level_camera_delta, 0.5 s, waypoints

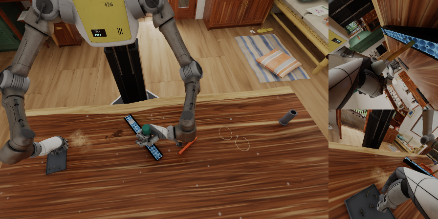R -555 834 324, -11 99 1, 71 7 70, 0, tips 18 40 122, 19 62 124, 7 47 80, -11 43 71. L -140 703 290, -77 6 -64, 64 -3 -77, 0, tips 22 -63 116, 21 -40 74, 6 -39 73, -10 -35 67. Base. Camera 869, -2 83 56, 100 2 0

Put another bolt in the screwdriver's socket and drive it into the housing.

R500500500t500501500i500499500m500500500r500500499 L500502501499501501500t501492495i500493486m501489490r500491491 B500500500
